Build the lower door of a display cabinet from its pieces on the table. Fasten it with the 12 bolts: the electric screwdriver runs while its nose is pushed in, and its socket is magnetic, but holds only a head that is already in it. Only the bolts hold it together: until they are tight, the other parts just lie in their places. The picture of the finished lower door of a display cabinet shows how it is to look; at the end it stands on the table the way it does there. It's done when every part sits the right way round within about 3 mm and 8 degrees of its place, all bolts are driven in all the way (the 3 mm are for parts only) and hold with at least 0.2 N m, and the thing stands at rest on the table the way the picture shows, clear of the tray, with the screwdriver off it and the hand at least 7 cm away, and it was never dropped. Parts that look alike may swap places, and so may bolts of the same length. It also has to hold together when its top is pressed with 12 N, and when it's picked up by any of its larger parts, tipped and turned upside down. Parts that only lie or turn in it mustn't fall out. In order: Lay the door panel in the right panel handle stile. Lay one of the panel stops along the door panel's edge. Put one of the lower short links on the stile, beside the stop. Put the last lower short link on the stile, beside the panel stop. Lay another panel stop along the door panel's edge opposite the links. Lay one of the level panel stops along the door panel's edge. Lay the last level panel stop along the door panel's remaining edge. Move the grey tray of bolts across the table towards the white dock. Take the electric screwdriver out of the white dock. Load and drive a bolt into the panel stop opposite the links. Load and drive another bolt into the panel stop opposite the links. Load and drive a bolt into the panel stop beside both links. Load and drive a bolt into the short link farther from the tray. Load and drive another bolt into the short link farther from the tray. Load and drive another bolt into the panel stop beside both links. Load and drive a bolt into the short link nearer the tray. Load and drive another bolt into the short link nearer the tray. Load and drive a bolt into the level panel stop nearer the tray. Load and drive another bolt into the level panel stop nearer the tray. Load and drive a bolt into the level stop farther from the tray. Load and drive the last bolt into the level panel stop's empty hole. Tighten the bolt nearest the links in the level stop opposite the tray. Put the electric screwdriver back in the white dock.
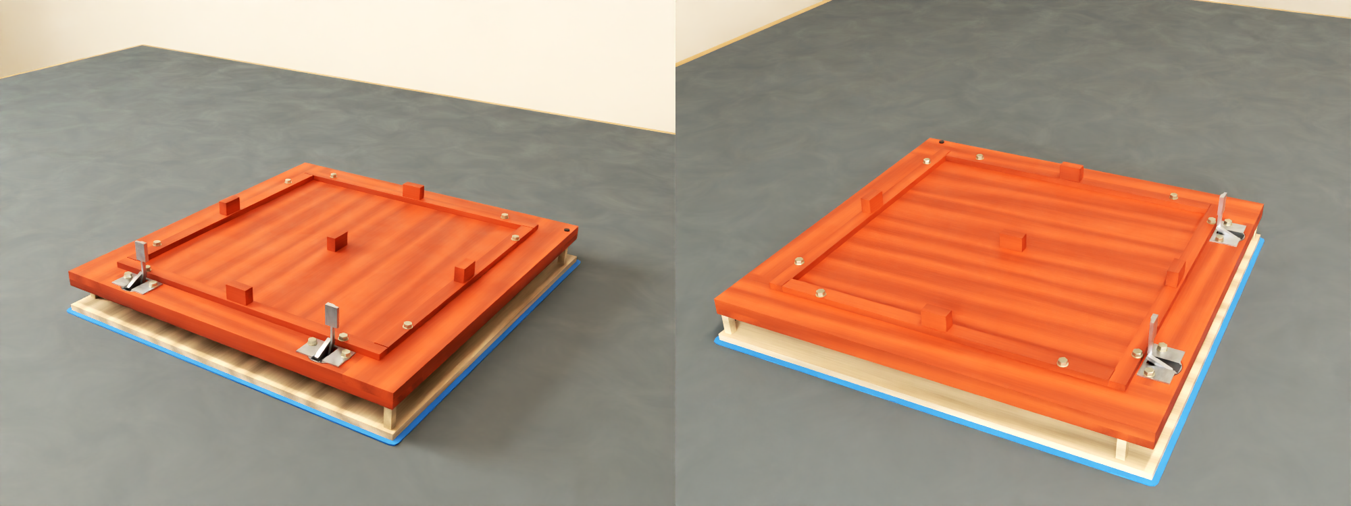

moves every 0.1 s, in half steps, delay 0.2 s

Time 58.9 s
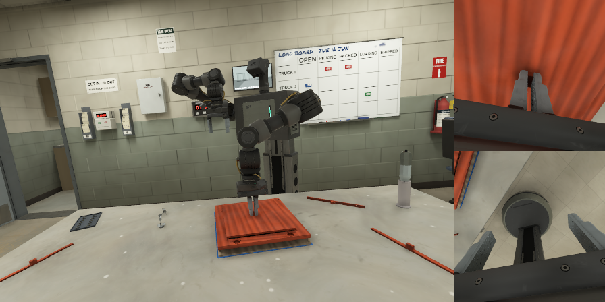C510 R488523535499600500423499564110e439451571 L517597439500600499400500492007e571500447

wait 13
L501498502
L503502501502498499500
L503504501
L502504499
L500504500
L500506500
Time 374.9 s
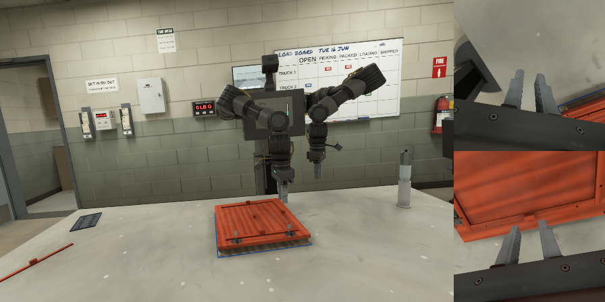C510 R547587442500600500491500600028e506486479 L599582487500600500442499419018e649477479

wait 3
B500500499
R496500502 L496500500 B500500495
R486500504500502500500 L490500498500502500500 B500500488
R476500505500506500500 L482500495500506500500 B500500480
R467500505500506500500 L475500494500506500500 B500500473
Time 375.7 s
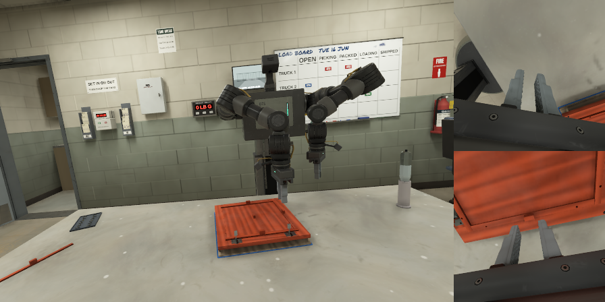C510 R545587443500600500492500600028e503486480 L598582487500600500441500419018e646477478

R466500507500506500500 L473500495500506500500 B500500467
R467498509500506500500 L477500498500506500500 B500500461
R469498510500506500500 L479498497500506500500 B500500455
R471498509499506498500 L478498500500506500500 B500500449
R472500511500506500500 L478500500500506500500 B500500444
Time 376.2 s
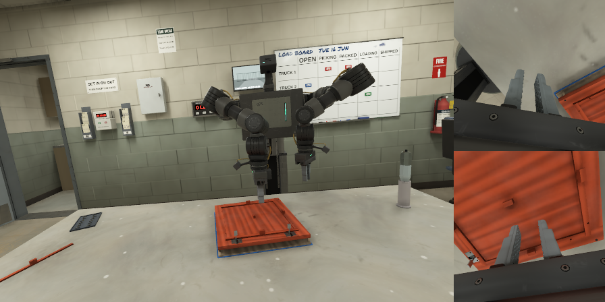C510 R523587448500600500508500600028e487485487 L582582484500600500429500429018e631478471

R475500512500506500500 L478500500500506500500 B500500440
R477500513500504500500 L480500500 B500500435
R480500514500504500500 L484500503498504501500 B500500429
R480500514500504500500 L484498503498504501500 B500500427
R483500515500504500500 L485498505500504500500e486494507 B500500423
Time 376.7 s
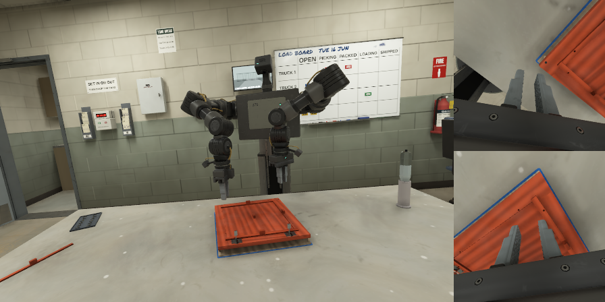C510 R487586465500600500534500594028e460484510 L554582484500600500413500450018e599478461

R486498513500504500500 L486498504500504500500 B500500420
R488498512500504500500 L489500505500504500500 B500500417
R492498511 L491500504 B500500416
R495500509500502500500 L495500504500502500500 B500500415
R497500508 L497498504 B500500414
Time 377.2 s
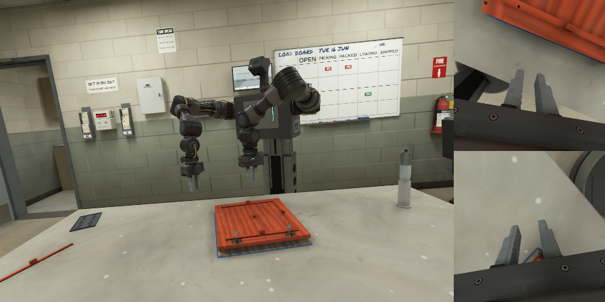C510 R448586501500600500565500576028e435484557 L517582496500600500401500484018e549478461

B500500415
B500500415
B500500417
R503498496 L502500499 B500500418
R502498495 L503500496 B500500420
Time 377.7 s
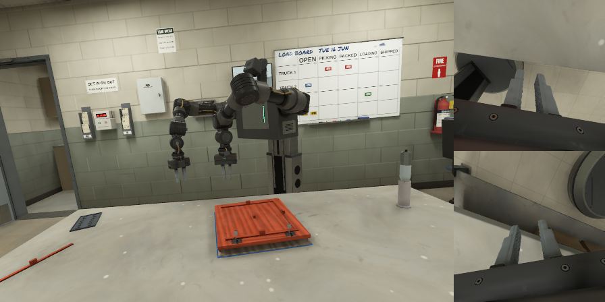C510 R426587545500600499586500552028e431484602 L490582517500600500401500517018e509478474

R503498492 L505500496 B500500422
R502500490500498500500 L506500493500498500500 B500500426
R502500486500496500500 L506500490500496500500 B500500429
R502500481500496500500 L507500488500496500500 B500500435
R500500478500496500500 L507500486500496500500 B500500439
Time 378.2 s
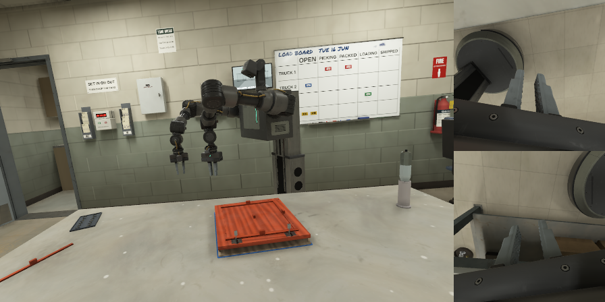C510 R420586582500600499596500528028e438484632 L474582540500600500409500542018e484478490

R500500476500496500500 L508500483500496500500 B500500443
R498500477500496500500 L508500483500496500500 B500500449
R499498474500496500500 L508500483500496500500 B500500455
R498498472500494500500 L507500481500494500500 B500500461
R497498470501494502500 L506500480500494500500 B500500468
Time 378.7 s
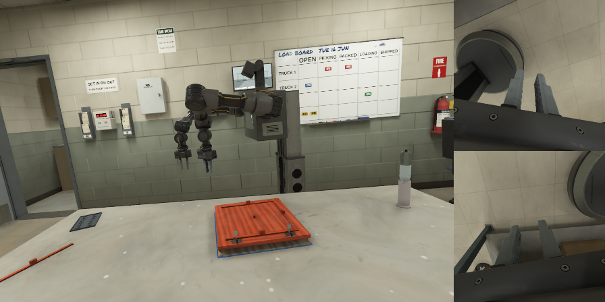C510 R421587612500600499600500508028e452485657 L466582559500600500419500559018e462478510

R496500469501494502500 L507500477500494500500 B500500474
R494500468500494500500 L507500477500494500500 B500500481
R494500468500494500500 L506500475500494500500 B500500487
R494500468500494500500 L505500478500494500500
R495500467500494500500 L505498478500494500500 B503500499
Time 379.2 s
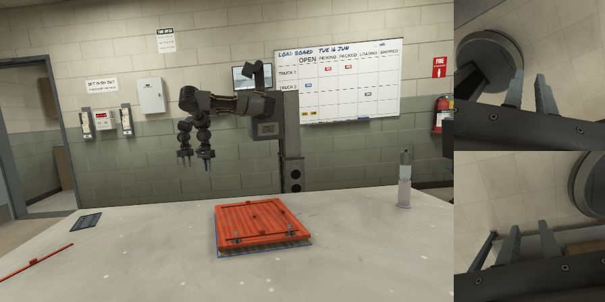C510 R422586620500600499600500503028e458485660 L464582565500600500422500563018e457478515

R495498471500494500500 L506498480500494500500 B508500500
R496500482 L502500486 B515500500
R494502492 B521500501
B528500501
R497502499 L500502500 B534500501
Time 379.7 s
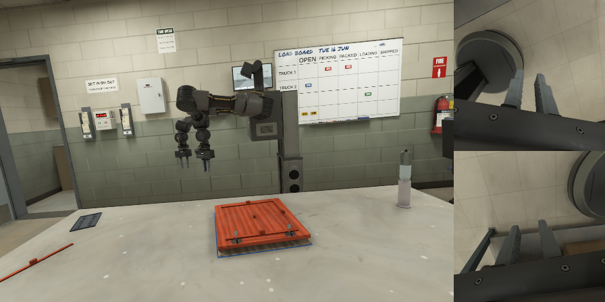C510 R417586614500600500600500507028e452486654 L461582560500600500420500560018e451478511

R498502501 B540500500
B546500500
B551500500
R498502501 L496500502 B555500501
B559500500
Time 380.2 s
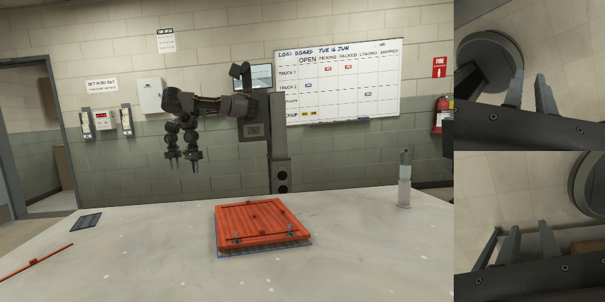C510 R396586614500600499600500507028e430486654 L440582561500600500420500560018e428478512

B564500500
B566500500
B568500501
B571500501
B572500500
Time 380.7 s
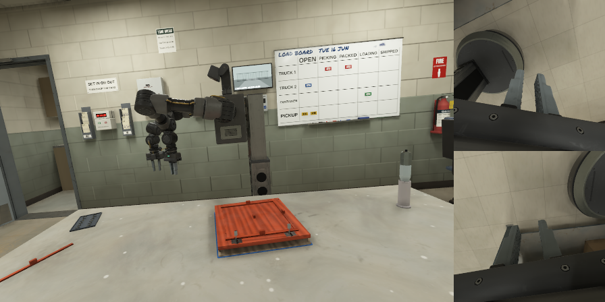C510 R362586615500600499600500507028e395486655 L407582562500600500420500560018e394478513

B573500500
B572500500
B571500501
B569500501
B568500500
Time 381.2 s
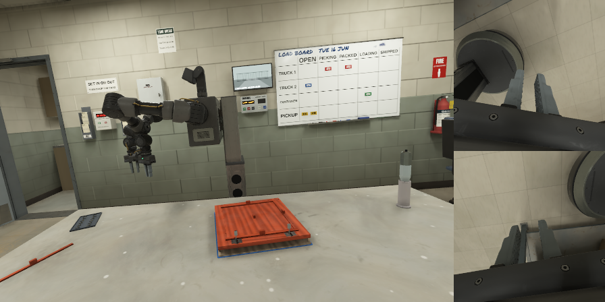C510 R327587616500600499600500507028e364486656 L371582563500600500420500560018e363478513

B565500500
B562500500
B559500501
B553500500
B549500500
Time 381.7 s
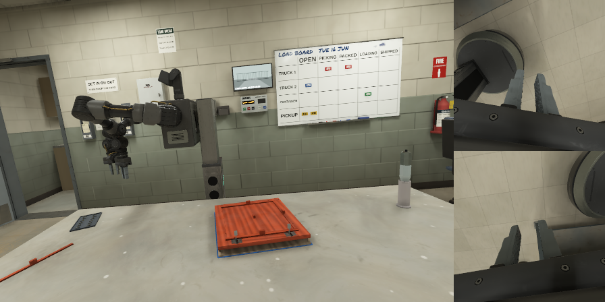C510 R288587617500600499600500507028e322486657 L332582564500600500420500560018e321478514

B543500500
B538500501
B532500500
B526500500
B519500500
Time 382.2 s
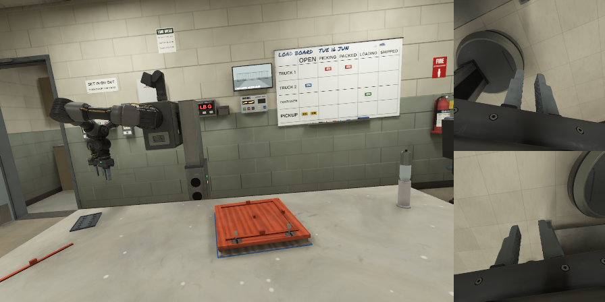C510 R265587617500600499600500507028e302486657 L310582564500600500420500560018e301478515

B513500500
hold
hold
hold
hold
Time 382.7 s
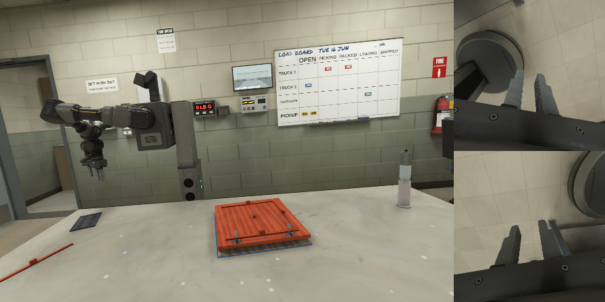C510 R256587617500600499600500507028e293486658 L300582564500600500420500560018e292478515

hold
hold
hold
hold
hold
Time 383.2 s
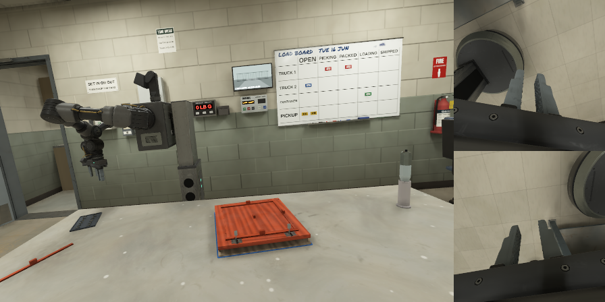C510 R256587617500600499600500507028e293486658 L301582564500600500420500560018e292478515

hold
hold
hold
hold
hold
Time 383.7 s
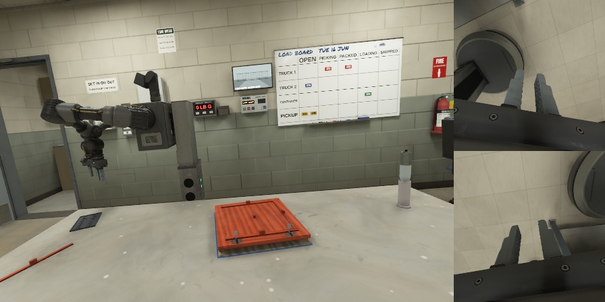C510 R257587617500600499600500507028e293486658 L301582564500600500420500560018e292478515

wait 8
L501500497500500500504
L501500488500496500500
L504500476500492500503
L508498456500486500500
L512498437500480500500
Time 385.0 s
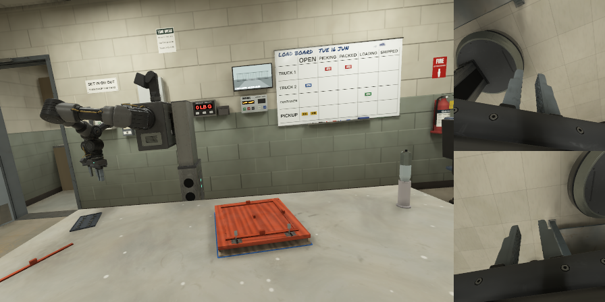C510 R257587617500600499600500507028e293486658 L301582563500600500419500558022e292478514

L515500415500474500500
L518500398500470500503e533498400
L519500391500466500500
L519502391500466500500e555520379
L519504391500466500500
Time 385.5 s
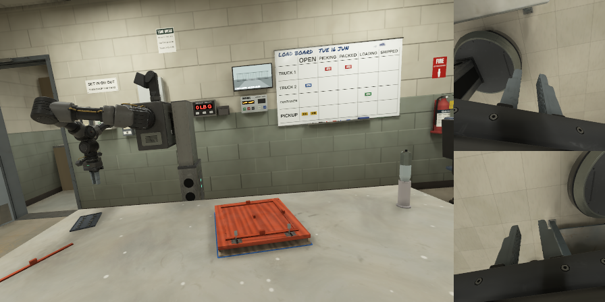C510 R257586617500600499600500507028e293486658 L305582543500600500408500539024e297478496

L521504390500466500503e580528380
L518502389498466501500
L518498389497466499500
L515496391500466500500
L515500391500466500503
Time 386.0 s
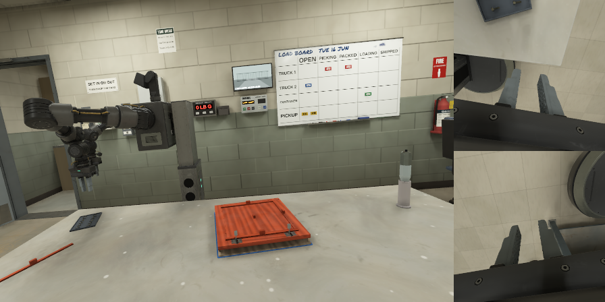C510 R257586617500600499600500507028e293486658 L310582511500600500400500506027e321484460

L519500391500466500500
L521500395497468499500
L523500394498466501500
L520500393498466501500
L520500393500466500500
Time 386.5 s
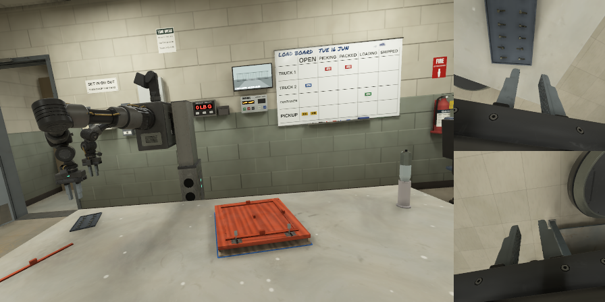C510 R257586617500600499600500507028e293486658 L315582484500600500403500476030e351489441

L518500394500466500505
L517498392497466499500
L517496392497466499500
L517498390498466501497
L516500389498466501500
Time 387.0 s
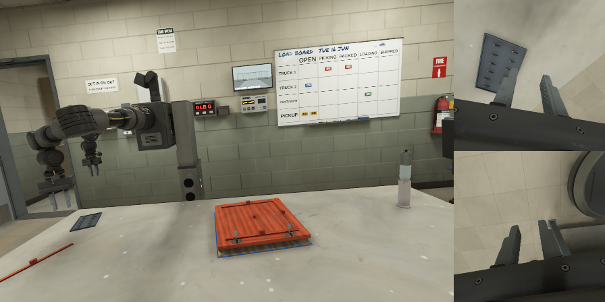C510 R257586617500600499600500507028e293486658 L320582458500600501413500451035e370495436

L518502388497466499500
L518500388498466501500
L518500388498466501500
L518500389497466499500
L516504399497470499500
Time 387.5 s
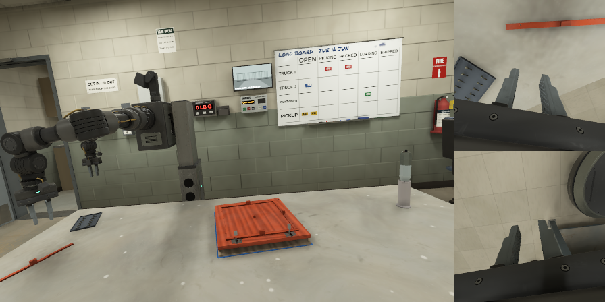C510 R257586617500600499600500507028e293486658 L326582427500600501434500424032e383499435

L513508414498474501500
L508512437498480501500
L504516456497486499500
L500516476
L499514489498498501500
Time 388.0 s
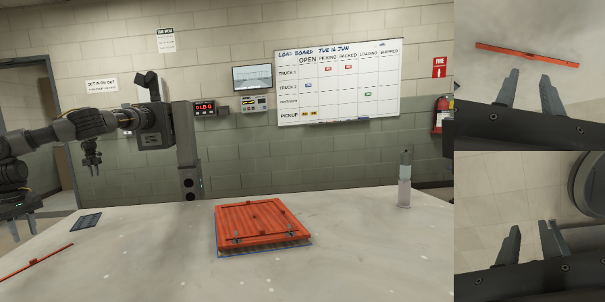C510 R257586617500600499600500507028e293486658 L329585408500600501451501413032e380498435

L499508498498498501500
hold
hold
L500498500
hold
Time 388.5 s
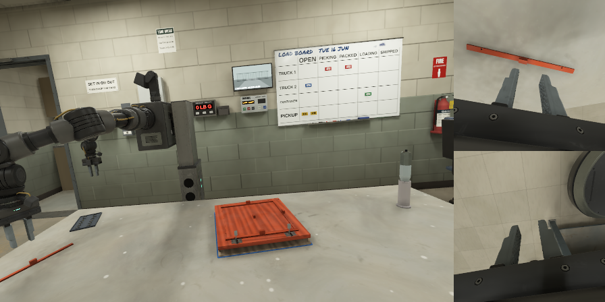C510 R257586617500600499600500507028e293486658 L329587405500600500453500412032e378498435

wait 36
L501504502
L500512504
L501524506
L502534508
L501542511
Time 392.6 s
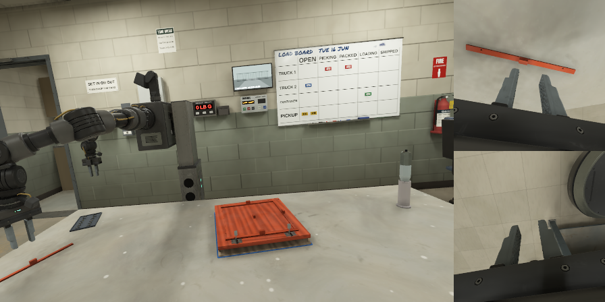C510 R257586617500600499600500507028e293486658 L329589406500600500453500412032e378498435

L502546513500502500500
L501544511
L502540510
L502532508
L503526505
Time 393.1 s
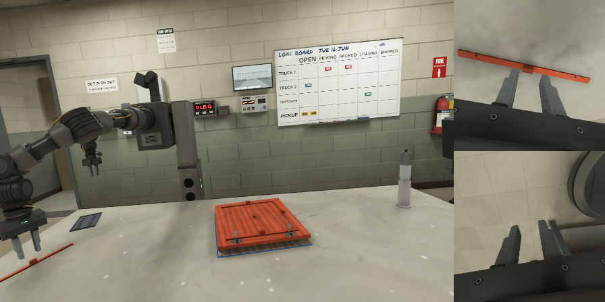C510 R257586617500600499600500507028e293486658 L330601409500600500453500412032e374499435

L502522504
L501516502
L500512500
L499506498
hold
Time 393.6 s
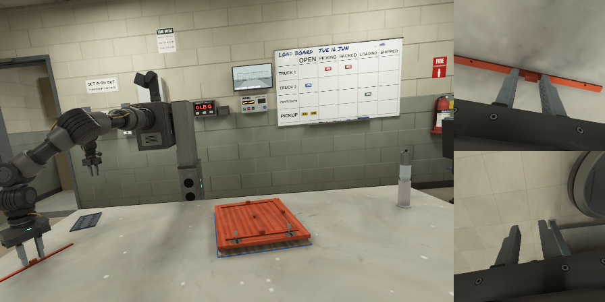C510 R257586617500600499600500507028e293486658 L330607409500600500453500412032e372500436

L502500499
L502500499500500500468
hold
hold
hold
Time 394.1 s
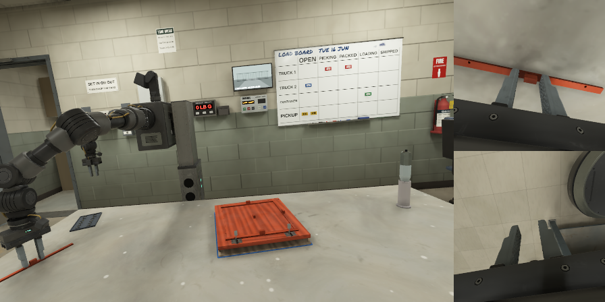C510 R257586617500600499600500507028e293486658 L330607409500600500453500412028e372500436

L501500502
hold
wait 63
L500498500
L500494500
L500486500
